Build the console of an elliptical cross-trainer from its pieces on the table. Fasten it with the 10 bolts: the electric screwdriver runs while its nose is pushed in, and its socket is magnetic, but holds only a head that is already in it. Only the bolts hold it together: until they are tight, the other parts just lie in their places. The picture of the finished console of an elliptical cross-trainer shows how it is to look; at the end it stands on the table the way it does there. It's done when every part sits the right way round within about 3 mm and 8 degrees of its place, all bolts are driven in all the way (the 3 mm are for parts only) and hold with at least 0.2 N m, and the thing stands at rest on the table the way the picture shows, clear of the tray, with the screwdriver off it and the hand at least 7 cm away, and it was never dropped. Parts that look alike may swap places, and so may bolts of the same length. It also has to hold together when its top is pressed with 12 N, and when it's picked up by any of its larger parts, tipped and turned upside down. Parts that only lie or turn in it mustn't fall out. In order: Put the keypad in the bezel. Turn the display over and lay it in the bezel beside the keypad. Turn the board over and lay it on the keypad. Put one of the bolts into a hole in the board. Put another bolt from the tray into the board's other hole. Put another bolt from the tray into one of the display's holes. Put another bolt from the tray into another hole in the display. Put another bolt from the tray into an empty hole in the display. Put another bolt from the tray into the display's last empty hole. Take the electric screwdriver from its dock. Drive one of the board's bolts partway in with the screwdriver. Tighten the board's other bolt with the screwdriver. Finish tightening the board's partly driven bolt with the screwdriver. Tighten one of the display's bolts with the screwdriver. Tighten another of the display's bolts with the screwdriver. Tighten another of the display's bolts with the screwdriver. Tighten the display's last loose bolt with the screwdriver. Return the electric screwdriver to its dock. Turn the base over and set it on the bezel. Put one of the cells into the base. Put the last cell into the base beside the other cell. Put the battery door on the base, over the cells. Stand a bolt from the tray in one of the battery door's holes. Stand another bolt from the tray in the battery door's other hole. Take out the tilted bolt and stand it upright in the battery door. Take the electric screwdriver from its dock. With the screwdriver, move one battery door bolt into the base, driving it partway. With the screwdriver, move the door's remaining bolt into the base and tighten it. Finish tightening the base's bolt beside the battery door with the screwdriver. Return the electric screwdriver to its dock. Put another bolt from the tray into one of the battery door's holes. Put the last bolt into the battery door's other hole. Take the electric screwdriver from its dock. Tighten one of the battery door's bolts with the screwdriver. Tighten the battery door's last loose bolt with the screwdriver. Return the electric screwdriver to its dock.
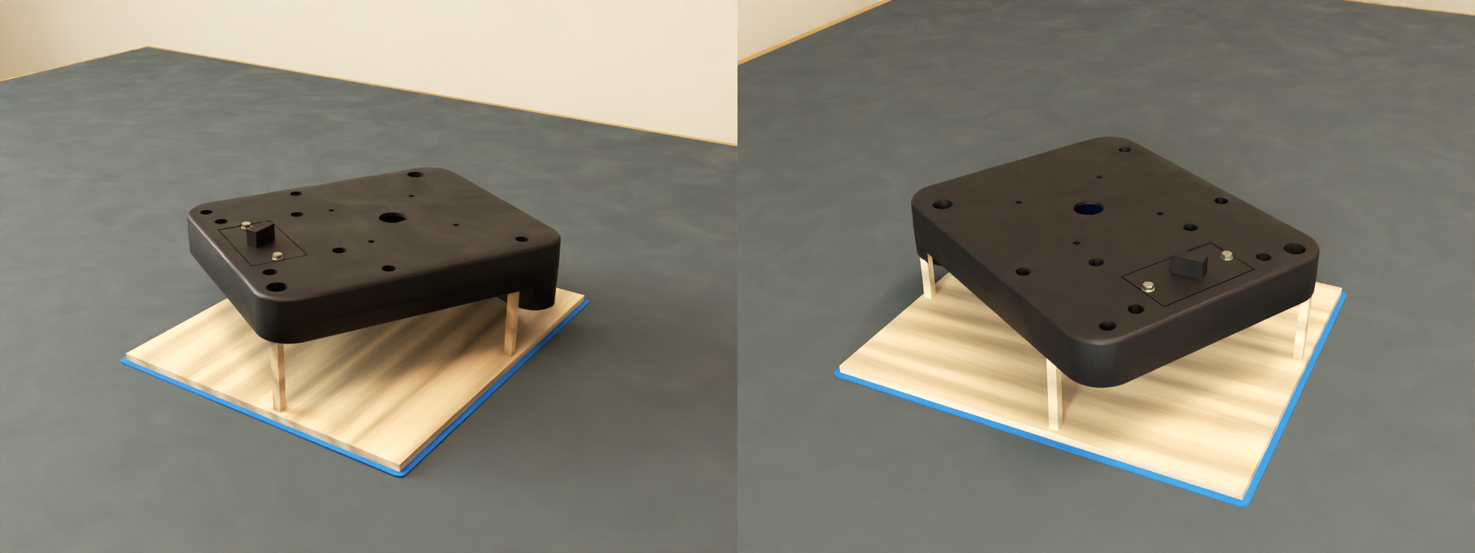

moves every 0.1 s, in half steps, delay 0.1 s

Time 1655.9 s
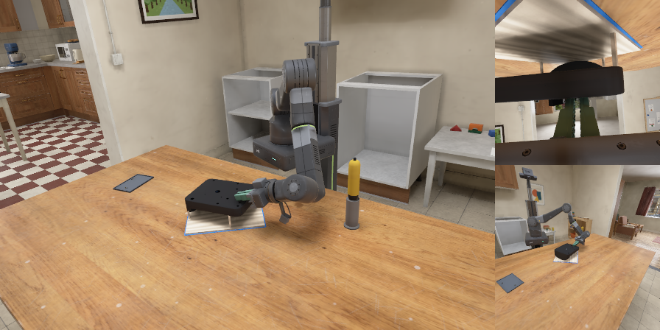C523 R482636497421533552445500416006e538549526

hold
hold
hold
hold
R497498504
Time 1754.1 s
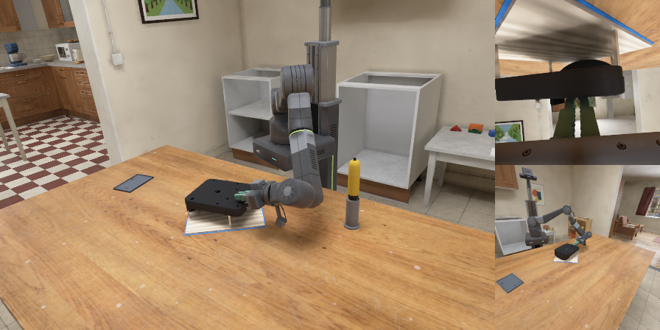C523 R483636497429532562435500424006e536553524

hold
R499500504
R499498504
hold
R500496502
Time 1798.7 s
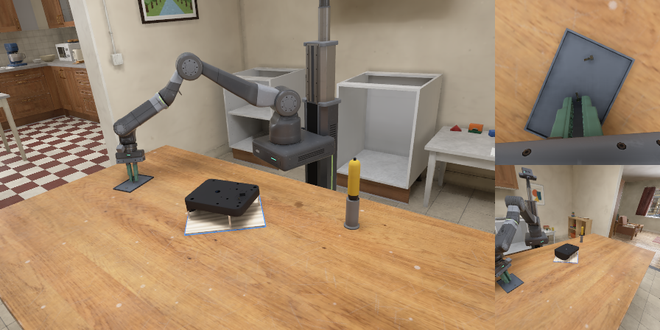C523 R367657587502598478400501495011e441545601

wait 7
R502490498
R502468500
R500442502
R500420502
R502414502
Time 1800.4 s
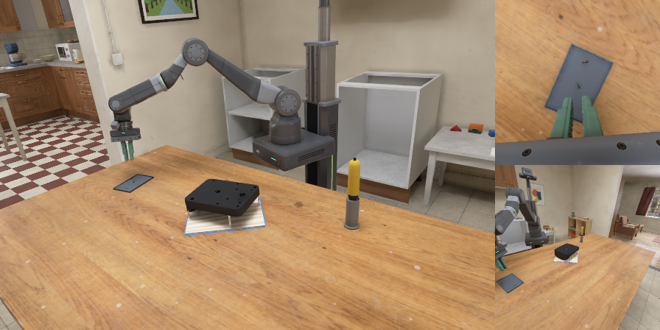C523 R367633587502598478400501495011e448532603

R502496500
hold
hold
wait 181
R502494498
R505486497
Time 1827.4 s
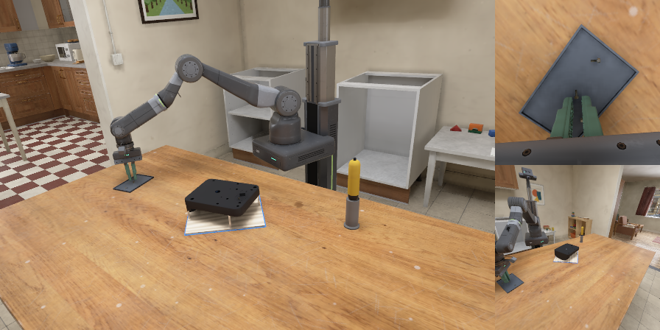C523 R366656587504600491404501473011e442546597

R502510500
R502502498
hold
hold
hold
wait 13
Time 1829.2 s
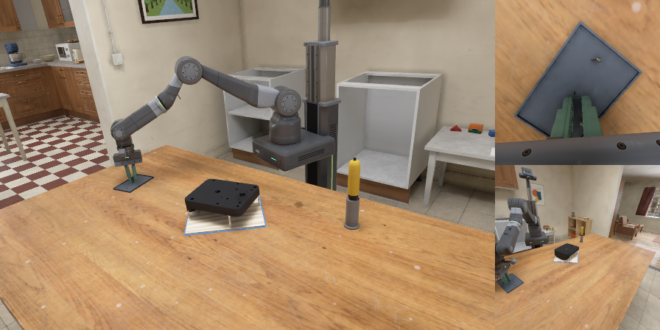C523 R365658587504600491404501473011e441548597

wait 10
R504498501
R506498501
hold
R504500501
hold
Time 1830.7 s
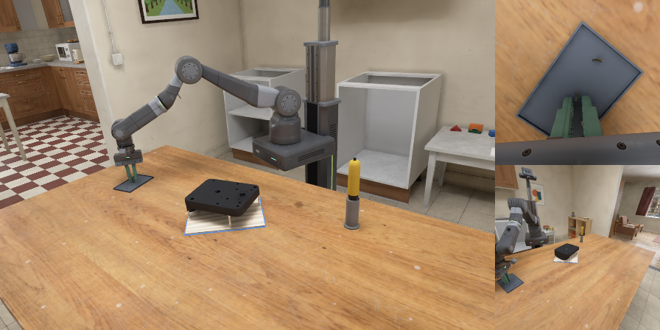C523 R366658587503600491404501473011e441547597

hold
hold
hold
hold
hold
hold
hold
hold
hold
hold
hold
hold
hold
R502500500
R500498500
hold
R502500502
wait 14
R502500500502502500497
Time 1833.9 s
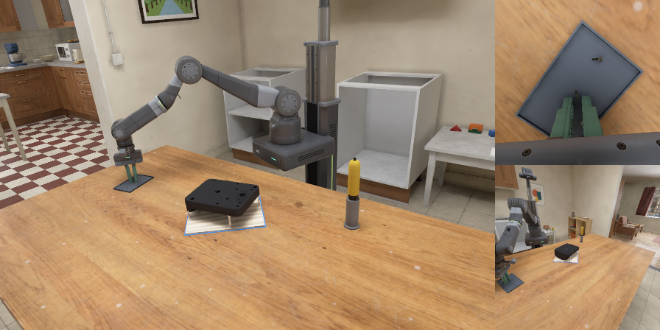C523 R366658587504600491404501473011e441547597

hold
R502500500500500502500
hold
R502500500500500500497
hold
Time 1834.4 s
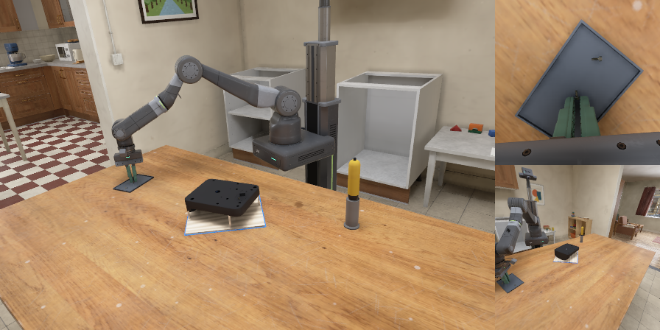C523 R366658587503600491404500474006e441547597

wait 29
R502496500
R502486502
R502478502
R502474500502498498500
R509470497509496497500
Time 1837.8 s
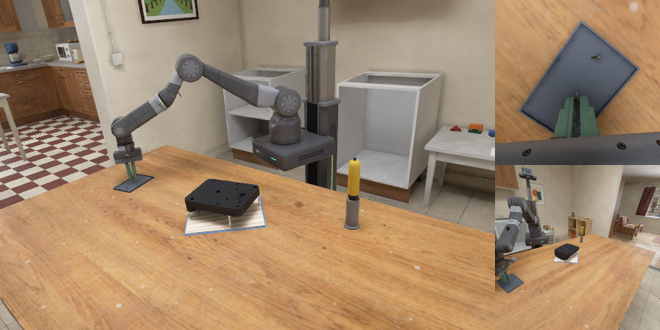C523 R366655588503600492404501474006e442546598

R520460489519492497500
R536448479525490494500
R547436471527488496500
R552430465529488498500
R557434460531486499500
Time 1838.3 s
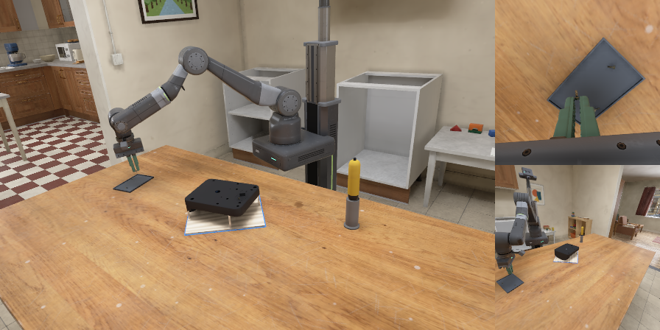C523 R374642583507599512406510466006e448538591

R561450457532484501500
R568462454532482505500
R574472451529482507500
R579482449527482508500
R579488449527480510500
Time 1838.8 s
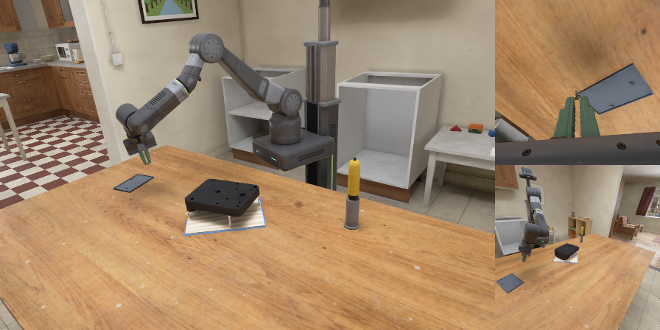C523 R392631570499591541412518456006e463527577

R580488454524478512500
R582490454524478514500
R580488452522478516500
R581486448520476517500
R581484448518474517500
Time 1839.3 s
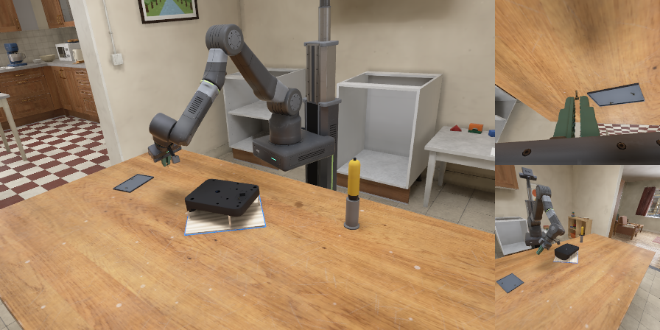C523 R415628556476578558421519442006e481521565

R581486450516474517500
R578488453515474519500
R576488455513472518500
R571486456509470518500
R569486456507470517500
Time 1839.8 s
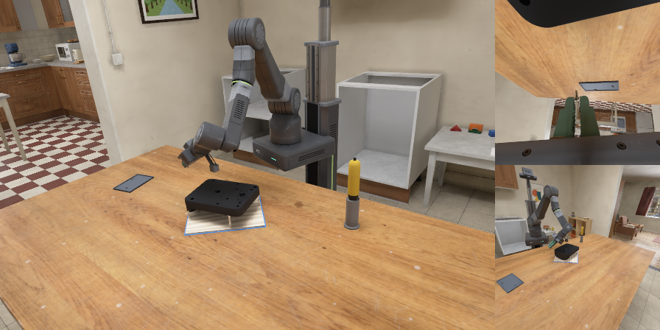C523 R437624542448562558435515425006e500518555

R568490452505470519500
R568492452503470519500
R570494454503468517500
R571492456502468514500
R573490459500468514500
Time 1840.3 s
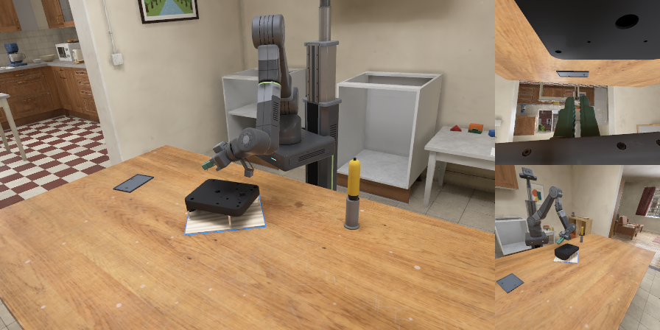C523 R456622529422548541459510410006e517517550

R575490457498466514500
R578494453498466512500
R574502455498466510500
R563512461497466510500
R552522467495466509500
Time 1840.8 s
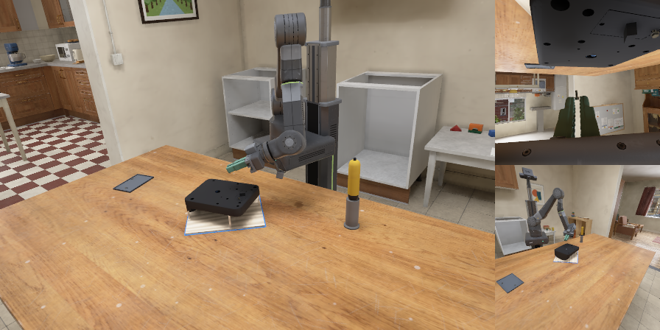C523 R477621516408538512489505401006e534517548

R547534471495466507500
R538540476495468503500
R529536482496474501500
R518530489498482502500
R507524495498490502500
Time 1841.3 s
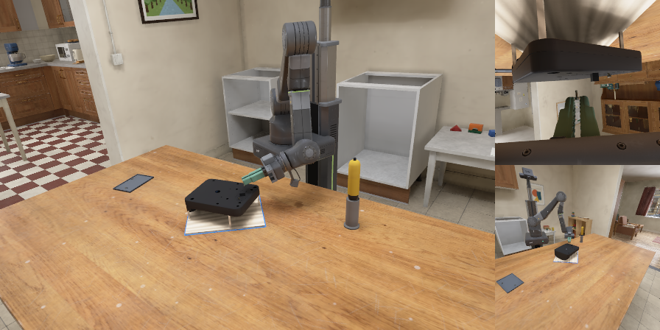C523 R488630509407533484517501401006e540523542

R500516500
hold
hold
hold
hold
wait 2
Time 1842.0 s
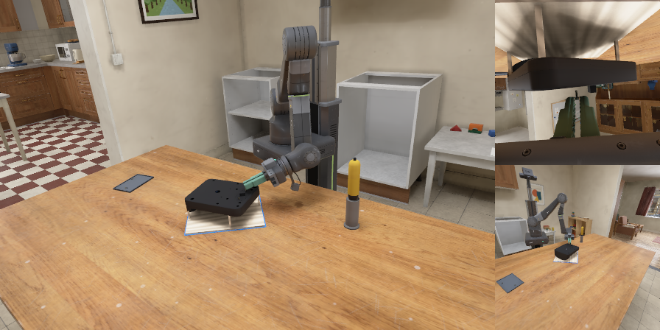C523 R488633508407532481520500402006e540527539

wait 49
R500500502
R499504504
R499506504
R499506504
R497504504
hold
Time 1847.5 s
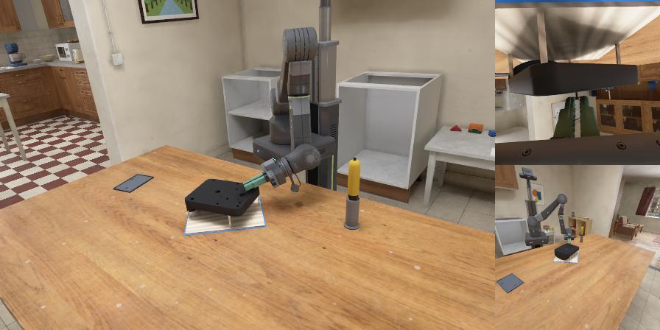C523 R488635509407532482520500402006e540528538

R500500502
hold
hold
hold
hold
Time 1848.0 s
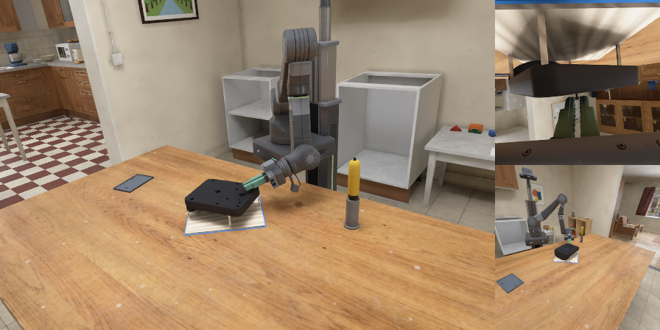C523 R488635509407532482520500402006e540528538

hold
hold
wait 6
R500496502
R502494500
R502498502
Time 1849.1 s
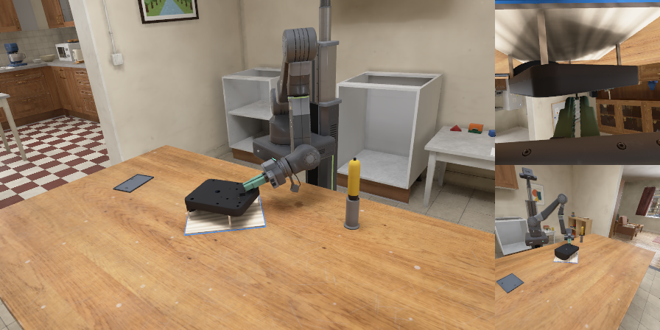C523 R488635509407532481520500402006e540528538

R500502502
hold
hold
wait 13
R500500502
R500506502
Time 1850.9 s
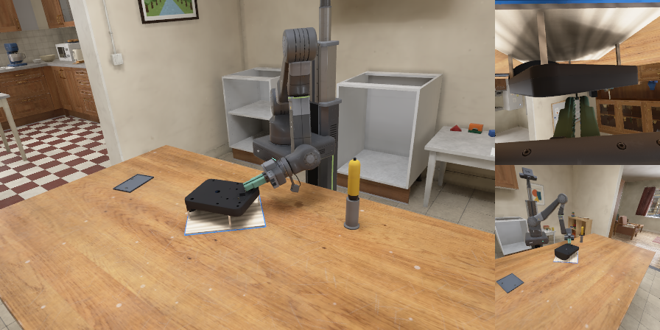C523 R488635509407532482520500402006e540528538

R500508502
hold
hold
hold
hold
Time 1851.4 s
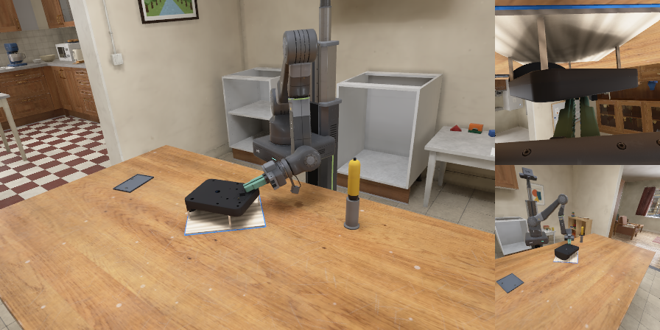C523 R488636509407532481520500402006e540529537

hold
hold
hold
hold
hold
